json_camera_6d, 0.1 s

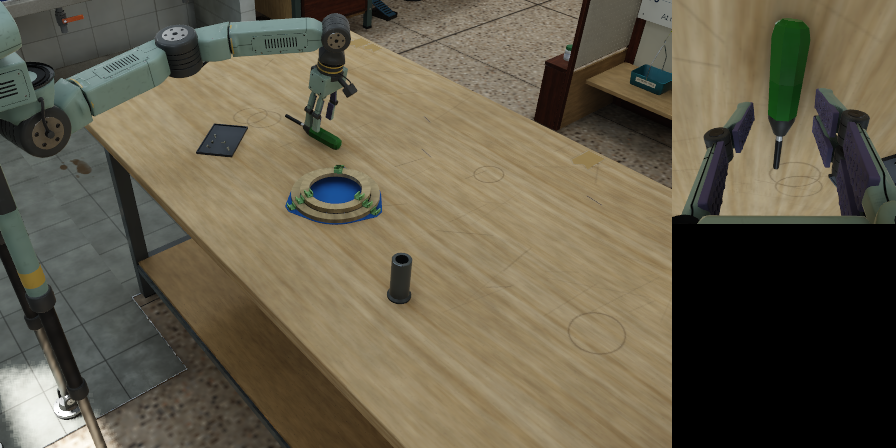R -37 -274 1724, -15 69 71, -66 47 -59, 54. Base. Camera 927, 0 -78 -62
{"arm": {"position": [-0.037, -0.274, 1.724], "rotation": [0.738, 0.555, -0.384, -0.658, 0.465, -0.592], "gripper": 0.054}, "base": [0.000, 0.000, 0.000]}

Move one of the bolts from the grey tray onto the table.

{"arm": {"position": [-0.044, -0.282, 1.726], "rotation": [0.879, 0.424, -0.218, -0.442, 0.556, -0.704], "gripper": 0.056}, "base": [0.000, 0.000, 0.000]}
